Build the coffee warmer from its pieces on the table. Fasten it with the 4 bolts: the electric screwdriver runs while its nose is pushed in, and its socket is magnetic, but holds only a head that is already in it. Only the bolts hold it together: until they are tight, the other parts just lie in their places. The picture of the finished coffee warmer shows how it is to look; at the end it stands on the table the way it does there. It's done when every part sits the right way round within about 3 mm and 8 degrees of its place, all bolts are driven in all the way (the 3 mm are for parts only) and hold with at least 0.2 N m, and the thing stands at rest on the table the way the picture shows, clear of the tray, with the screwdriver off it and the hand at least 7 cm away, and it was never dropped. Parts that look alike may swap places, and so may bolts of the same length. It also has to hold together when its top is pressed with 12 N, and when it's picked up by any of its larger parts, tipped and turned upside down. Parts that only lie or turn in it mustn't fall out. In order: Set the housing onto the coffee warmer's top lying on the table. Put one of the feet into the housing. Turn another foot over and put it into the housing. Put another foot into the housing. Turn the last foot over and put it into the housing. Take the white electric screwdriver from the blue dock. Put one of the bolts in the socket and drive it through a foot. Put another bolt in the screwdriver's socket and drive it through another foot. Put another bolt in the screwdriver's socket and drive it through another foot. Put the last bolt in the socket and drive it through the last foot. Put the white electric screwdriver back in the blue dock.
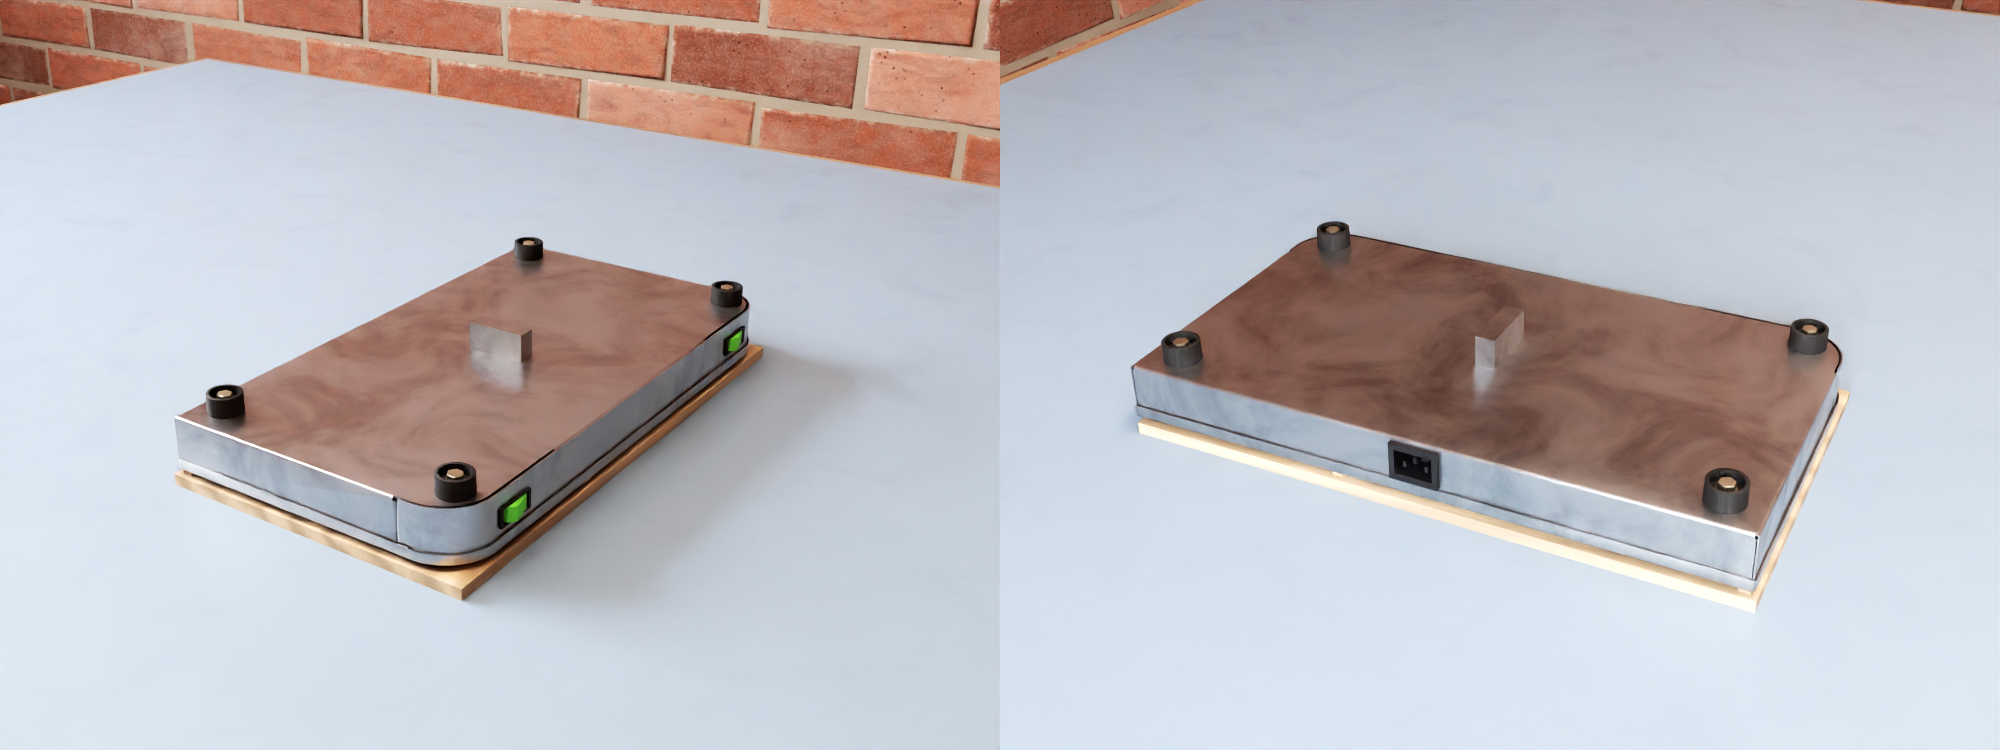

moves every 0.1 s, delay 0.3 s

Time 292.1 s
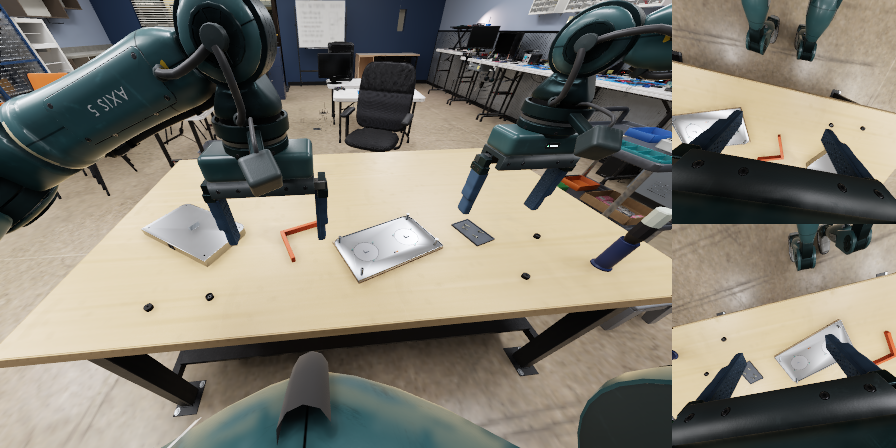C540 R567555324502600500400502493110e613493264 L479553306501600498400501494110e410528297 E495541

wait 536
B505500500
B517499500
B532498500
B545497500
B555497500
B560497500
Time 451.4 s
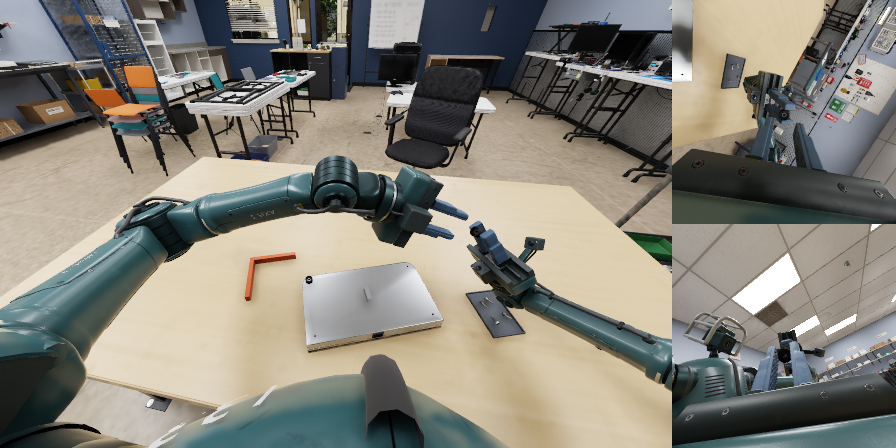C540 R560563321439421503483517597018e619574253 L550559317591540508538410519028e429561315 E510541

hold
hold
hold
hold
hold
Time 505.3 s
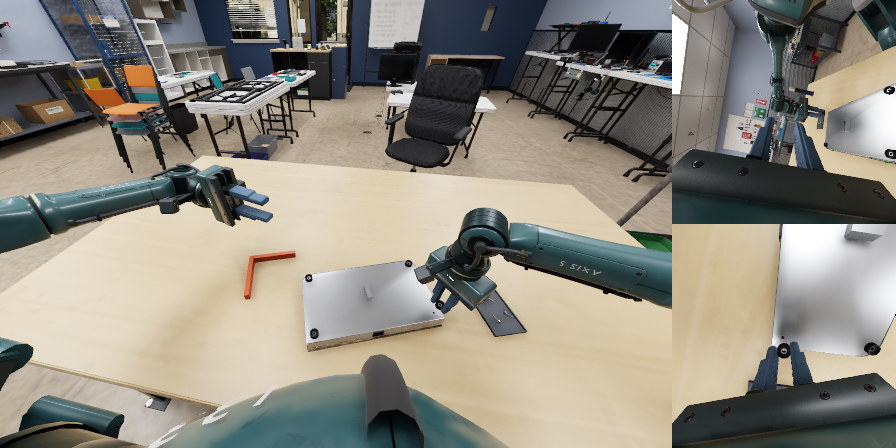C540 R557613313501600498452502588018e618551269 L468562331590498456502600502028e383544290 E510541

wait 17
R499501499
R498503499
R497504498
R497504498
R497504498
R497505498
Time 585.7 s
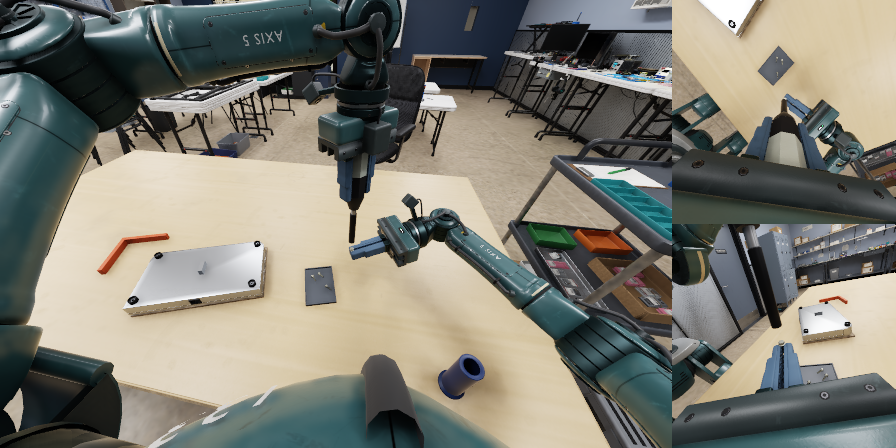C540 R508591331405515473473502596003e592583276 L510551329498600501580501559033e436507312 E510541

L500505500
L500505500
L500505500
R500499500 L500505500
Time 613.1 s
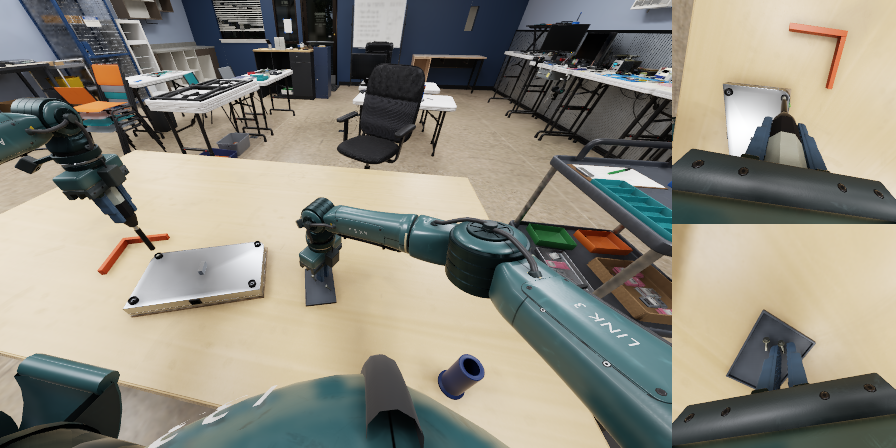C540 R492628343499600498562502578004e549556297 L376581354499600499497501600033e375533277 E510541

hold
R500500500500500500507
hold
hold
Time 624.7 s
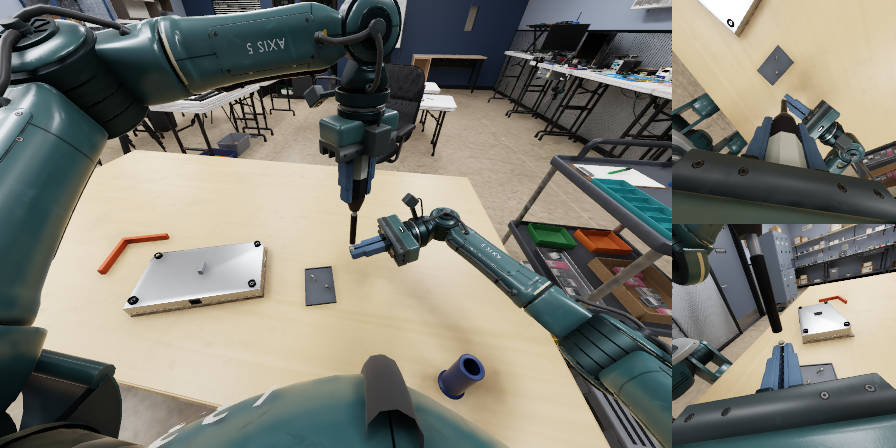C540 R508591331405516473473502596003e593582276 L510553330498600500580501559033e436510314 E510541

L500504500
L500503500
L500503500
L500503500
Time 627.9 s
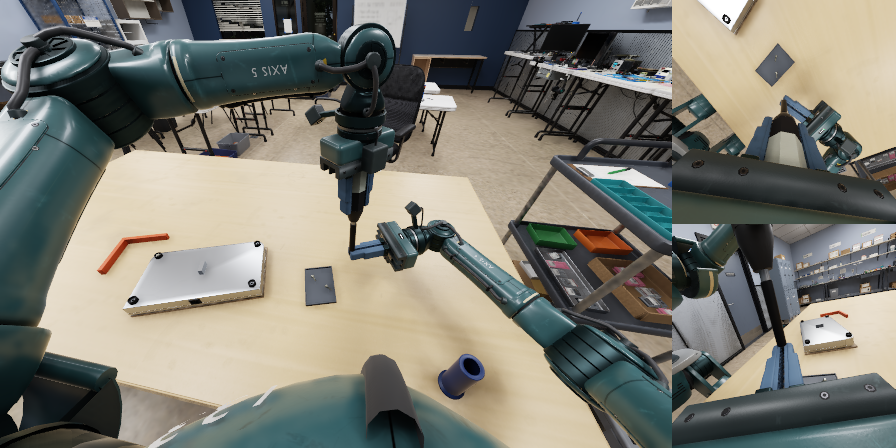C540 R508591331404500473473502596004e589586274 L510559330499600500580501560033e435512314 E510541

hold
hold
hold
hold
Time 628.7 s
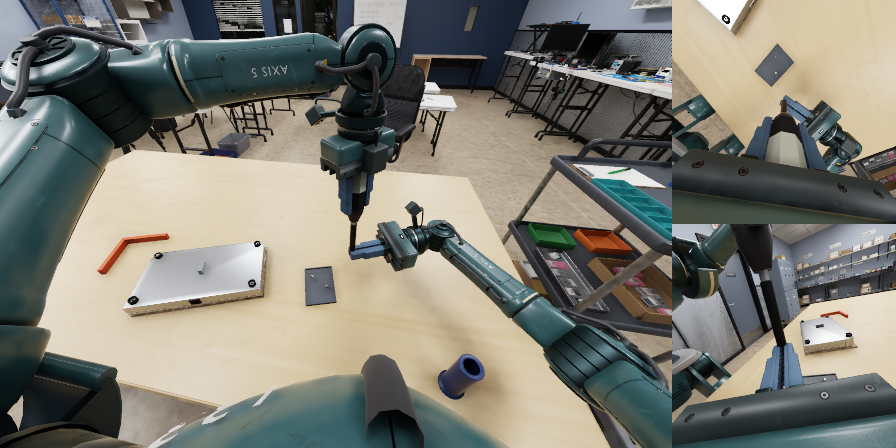C540 R508591331404500473473502596004e589586274 L510559330499600501580501560033e435512314 E510541

hold
hold
hold
hold
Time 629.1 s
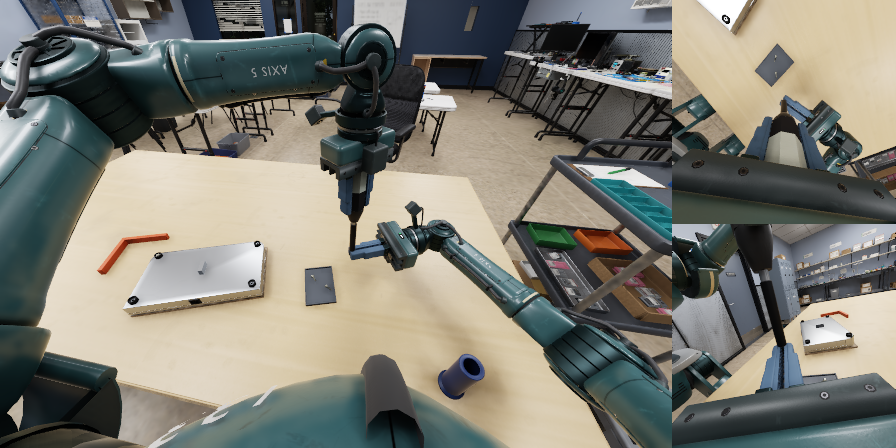C540 R508591331404501473473502596004e589586274 L510559330499600500580501560033e435512314 E510541

hold
hold
hold
hold
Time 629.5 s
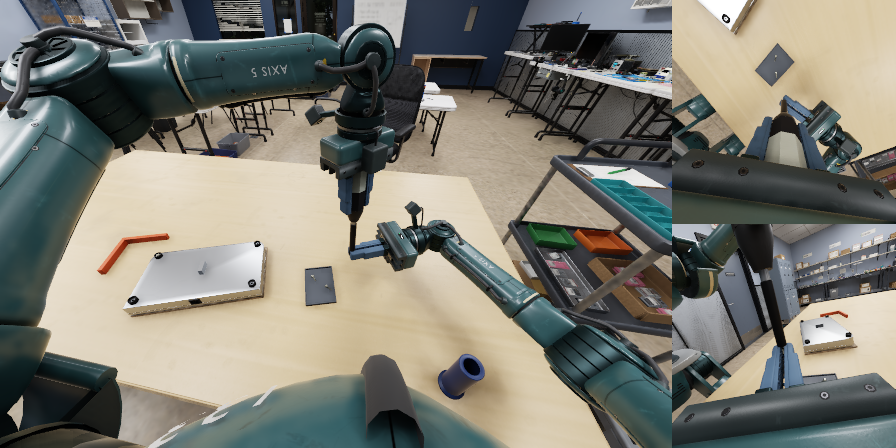C540 R508591331404501473473502596004e589586274 L510559330499600500580501560033e435512315 E510541

hold
hold
hold
hold
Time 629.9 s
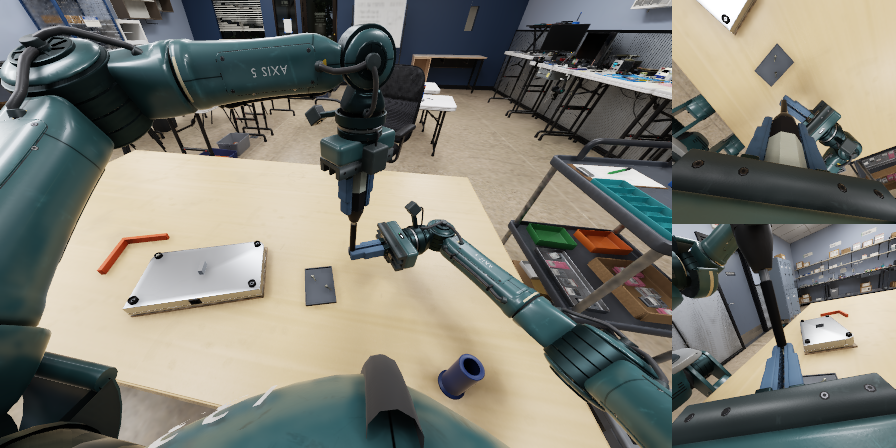C540 R508591332404501473473502596004e589586274 L510559330499600500580501560033e435512314 E510541

hold
hold
hold
R500498500
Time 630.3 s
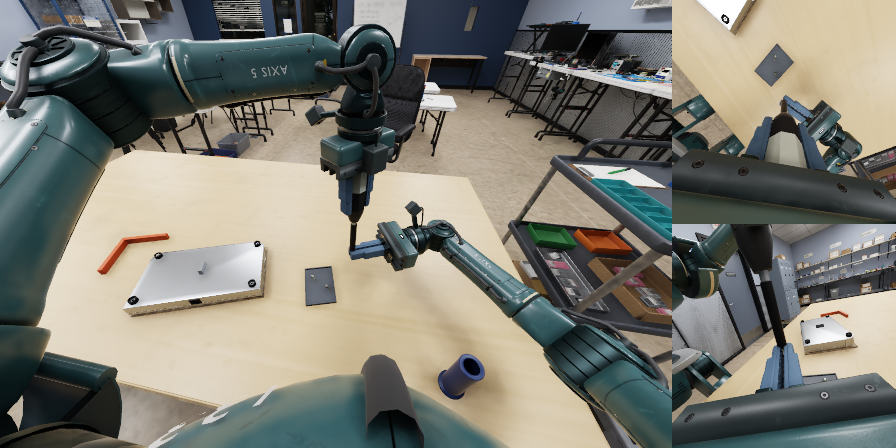C540 R508591332404500473473502596004e589586274 L510559330499600501580500560033e435512314 E510541

hold
R499498500500500500514 L499501499
R500498500500500501509 L500497499
L500495499
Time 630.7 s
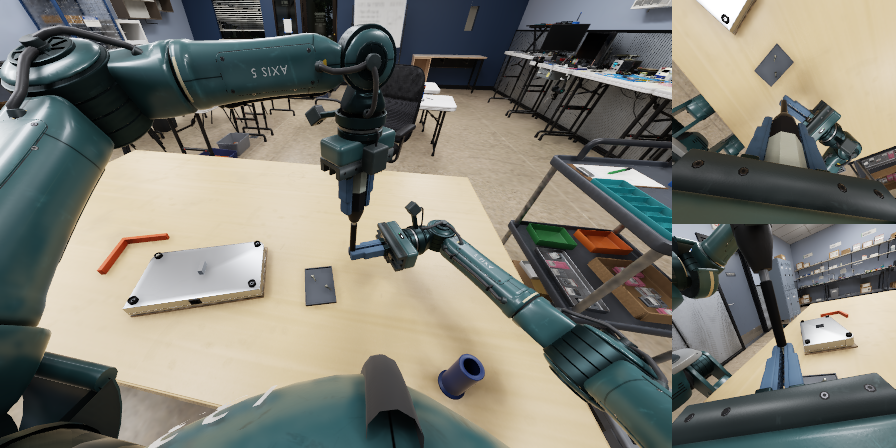C540 R508592332404501473473502596004e589586274 L510559330499600501580501560033e435512314 E510541

L500497500
hold
hold
R502501500 L500497500
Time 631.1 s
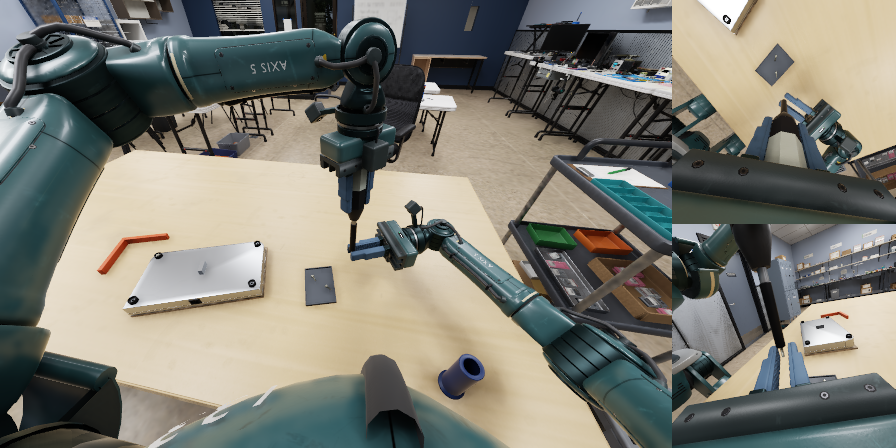C540 R508591332404500473473502596013e589586275 L510557330499600500580501560033e435511314 E510541

R507501501 L500491500
R512502503499501498500 L494488500501499500500
R514504505498503495500 L480495500501496500500e480495495
R509508506496506489500 L465506500500493500500
R495514506493511481500 L455515499499490500500
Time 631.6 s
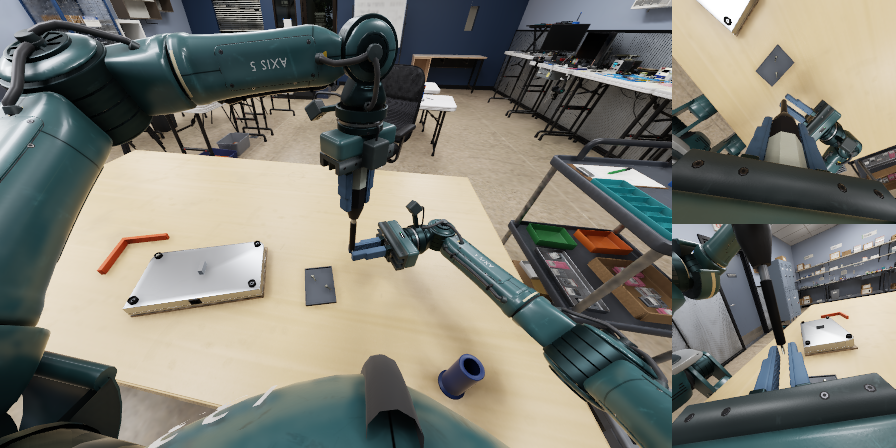C540 R510591332404500473473503596013e590586274 L509555330498600501580501560033e435510314 E510541

R484517505491515476503 L451520499499489500500
R481518505491516474500 L448521499500489500500
R482519505491516473497 L447520498500489500500
R483518505490516473500 L446520498500489501500
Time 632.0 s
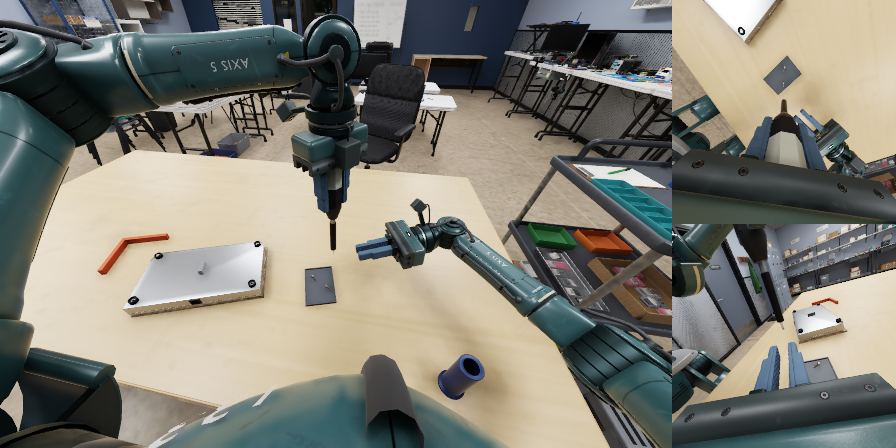C540 R511595334403518483486514598013e597582273 L495559330499600500573501568033e418513311 E510541

R484518505490517473500 L447520499499489501500
R484518504490517474500 L449519500499490500500
R484517503490516474500 L452518500500490500500e465513472
R485516503490516473500 L457518499500491501500
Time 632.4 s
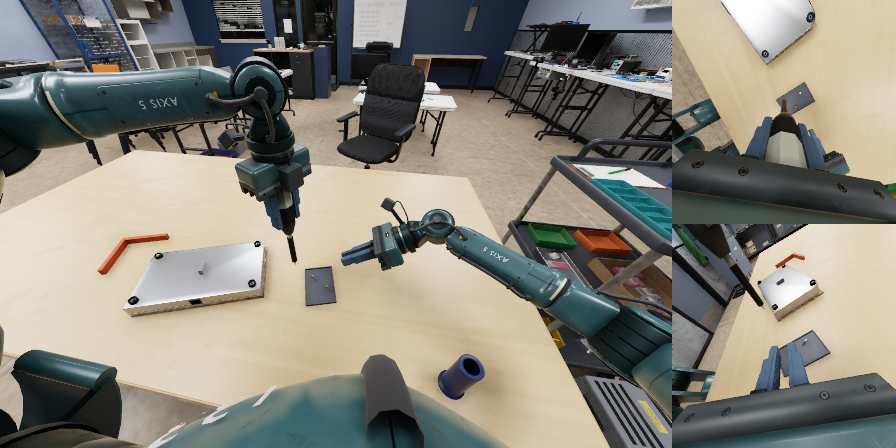C540 R503604336418557501521528594011e599570279 L470570330498600500560501580033e398520302 E510541

R487515504491517473500 L466518499500493501500
R487515503491517473503 L481517500500496500500
R487515501490517473500 L493512500
R486515500490517473497 L499505500
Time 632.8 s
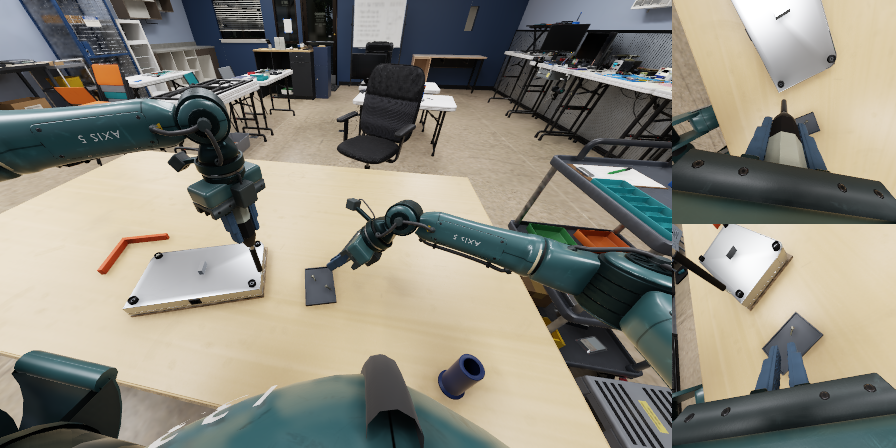C540 R497610337443582507549527583011e587557292 L453577330498600500550501587033e386526291 E510541

R487515500491516475500
R489516499492513478497
R493516499495510484500
R497515499498505492500
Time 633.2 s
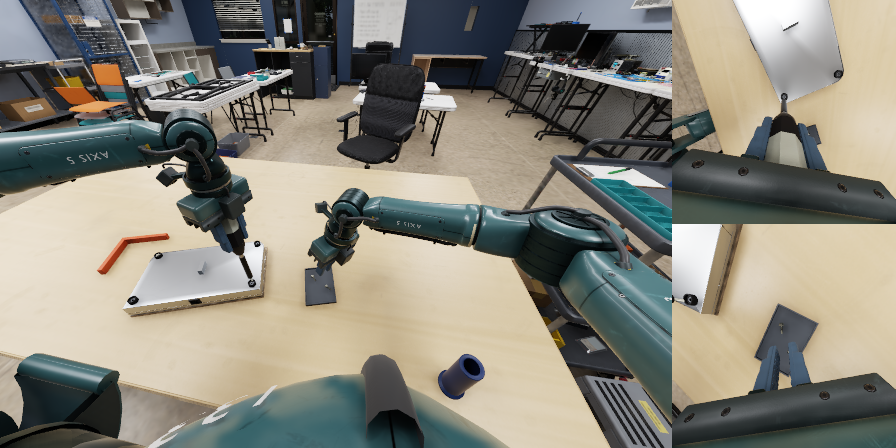C540 R491617337484599503577511563011e562550299 L450581330498600500548501588033e384528290 E510541

R499512500
hold
hold
hold
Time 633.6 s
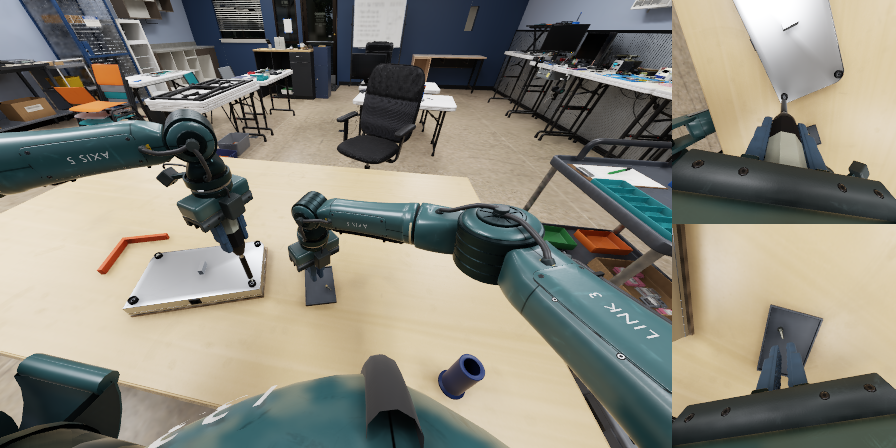C540 R489623337499600498584502555010e549552298 L450581330498600500548501588033e384528290 E510541

hold
hold
hold
hold
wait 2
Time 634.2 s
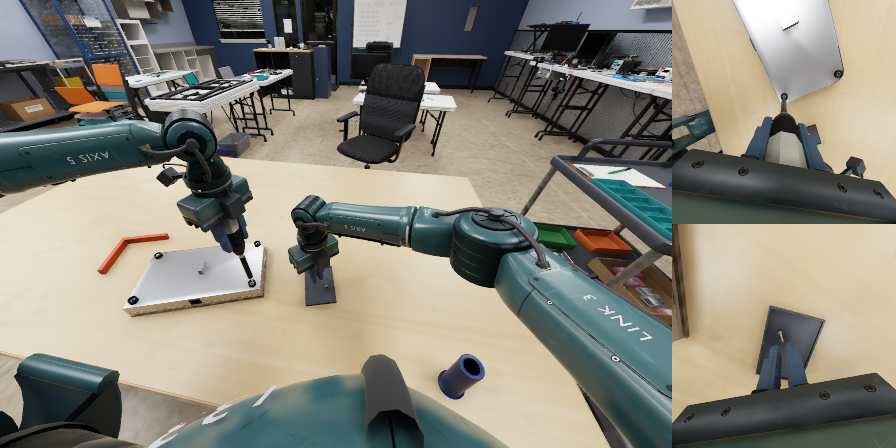C540 R489623337498600499583502555010e550552298 L450581330498600500548501588033e384528290 E510541

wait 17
L498501501
L497503501
L497504501
L499504500
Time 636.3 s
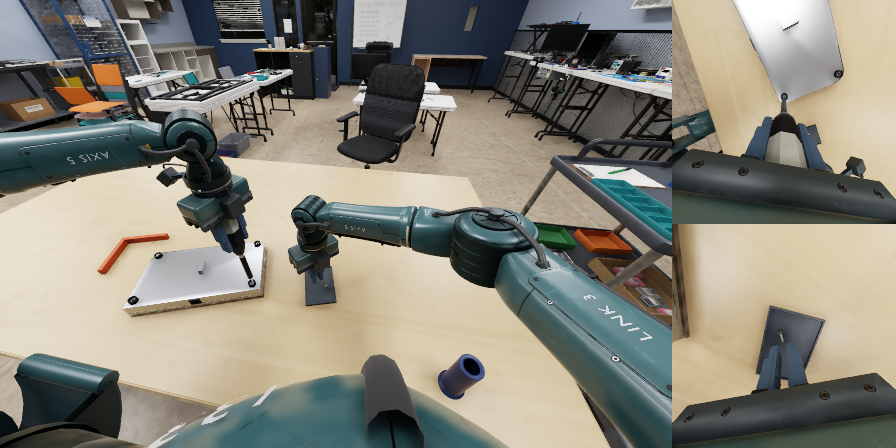C540 R489623337498600499583502555010e550552298 L449581330498600500548501588033e384528290 E510541

L500503500
L500503500
L500502500
L500502500
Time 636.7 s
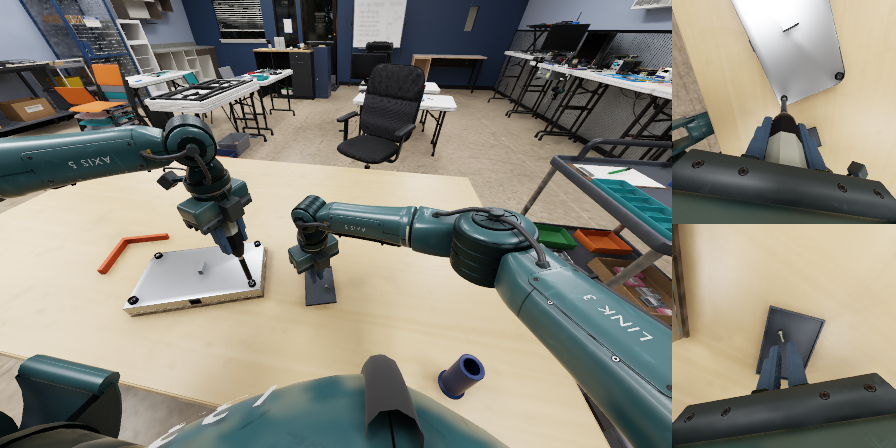C540 R489623337498600499583502555010e550552298 L449584330498600500548501588033e384529290 E510541

L500501500
L500501500
L500502500
L500502500
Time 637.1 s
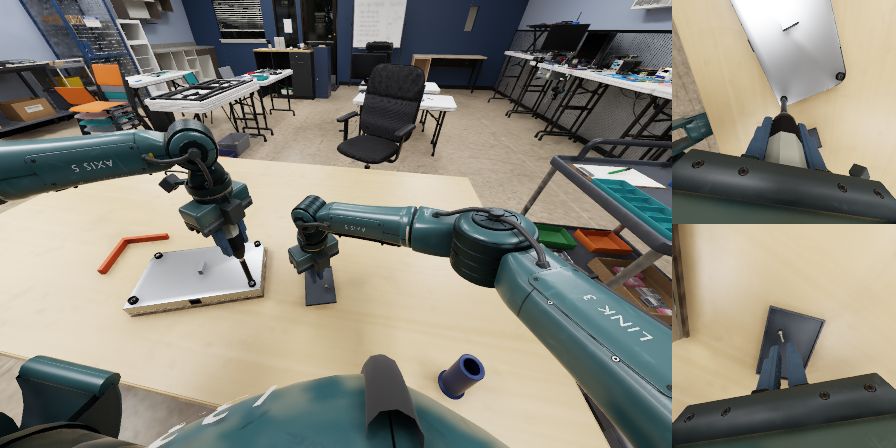C540 R489623337498600499583502555010e550552298 L449585331498600500548501588033e384529290 E510541

L500502500
L500503499
L500503499
L501503500
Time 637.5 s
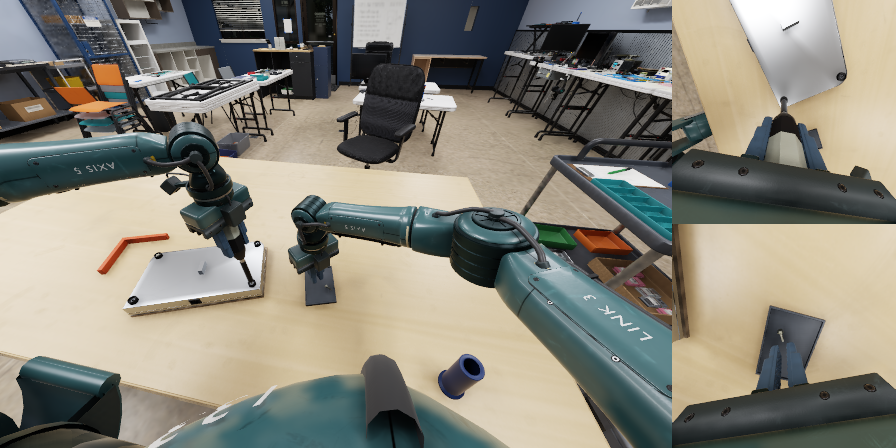C540 R489623337498600499583502555010e550552298 L449586331498600500548501588033e384530290 E510541

L500503500
L500499500
hold
hold
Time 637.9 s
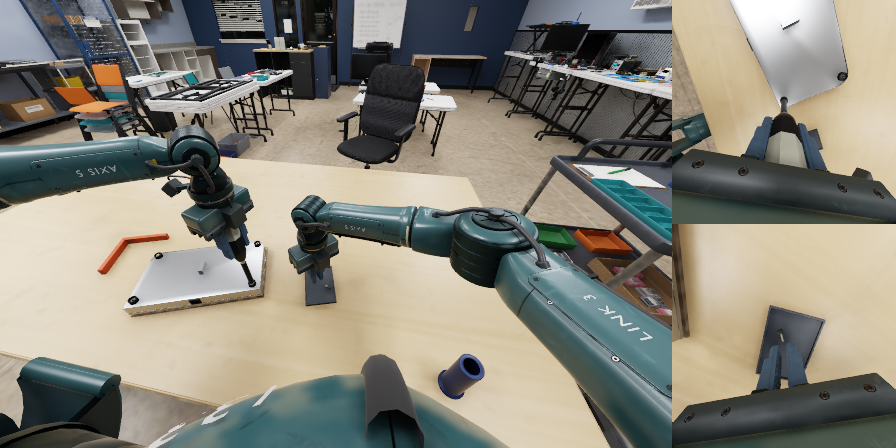C540 R489623337498600499583502555010e549552298 L449587331498600500548501588033e384530290 E510541

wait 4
L500500500
L500502500
L500504500
hold
L500504500
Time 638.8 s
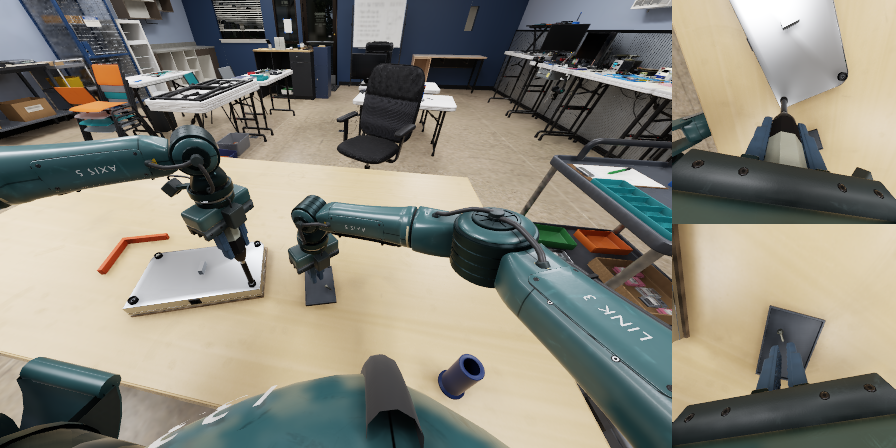C540 R489623337498600499583502555010e550552298 L449587331499600500548501588033e384530290 E510541

L500504500
L500505500
hold
hold
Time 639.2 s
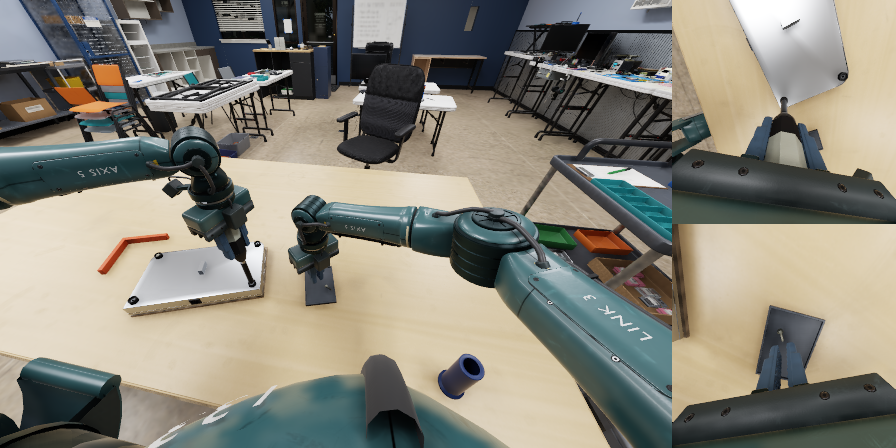C540 R489623337498600499583502555010e549552298 L449587331498600500548501588033e384530290 E510541

L500504500
L499505500
hold
hold
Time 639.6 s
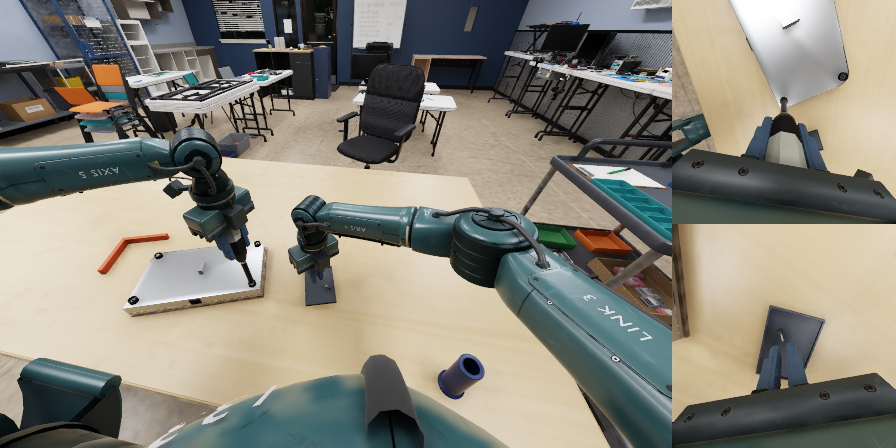C540 R489623337498600499583502555010e549552298 L449588331498600500548501588033e384530290 E510541

L500505500
hold
hold
L500505500
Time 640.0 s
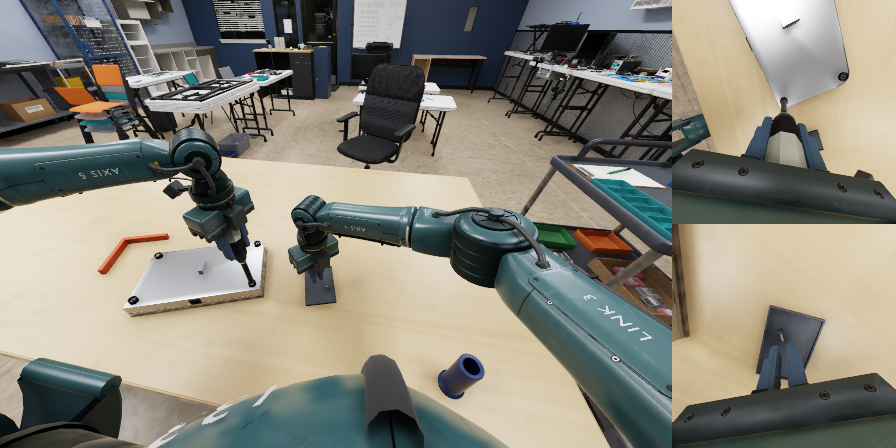C540 R489623337498600499583502555010e549552298 L449588331499600500548501588033e384530290 E510541

hold
hold
L499505500
hold
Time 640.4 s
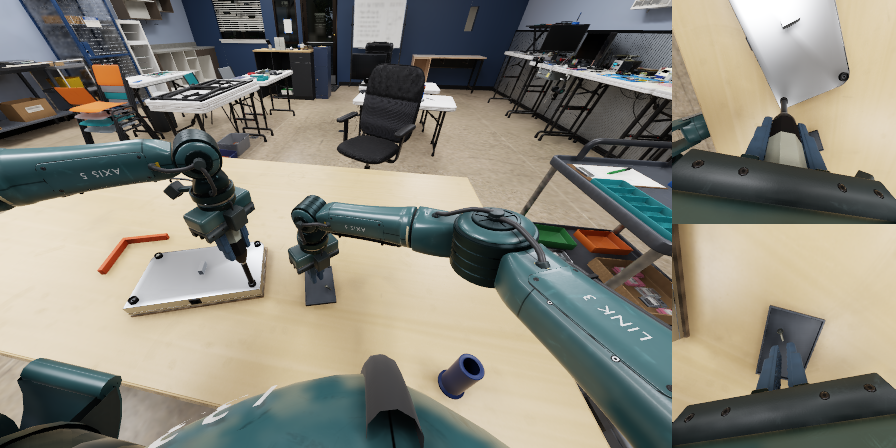C540 R489623337498600499583502555010e549552298 L449588331498600500548501588033e384530290 E510541

hold
L500505500
hold
L500505500
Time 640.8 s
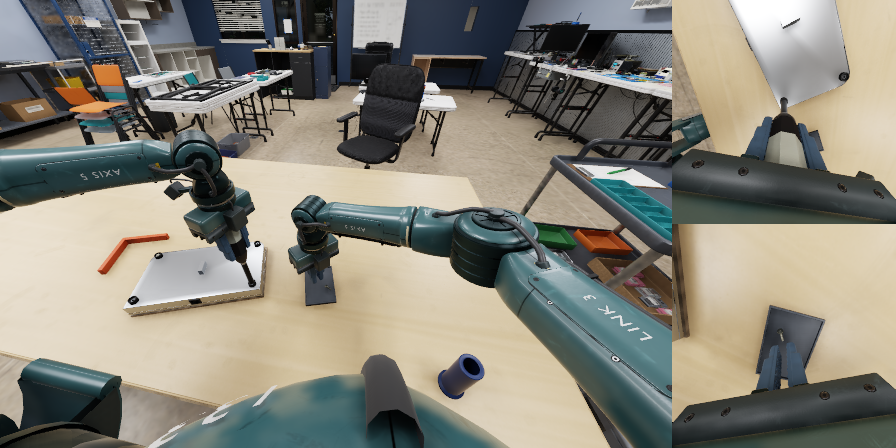C540 R489623337498600499583502555010e549552298 L449588331498600500548501588033e384531290 E510541

hold
L499506500
hold
hold
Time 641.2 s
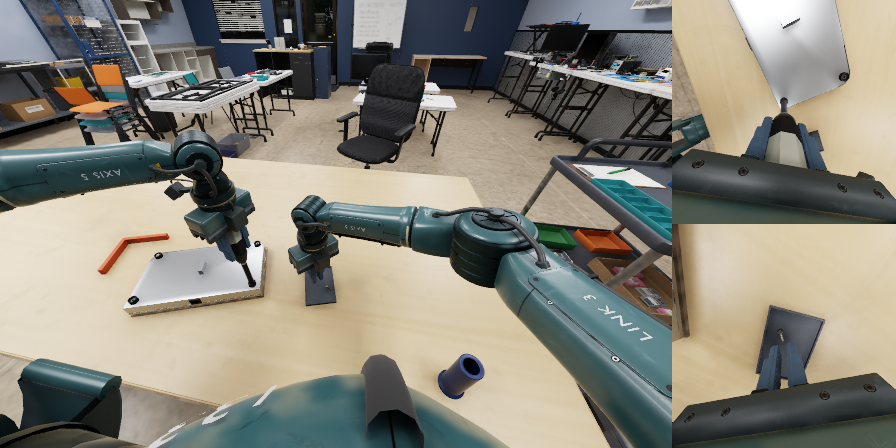C540 R489623337498600499583502555010e549552298 L449589331498600500548501588033e384531290 E510541

hold
hold
hold
L500505500
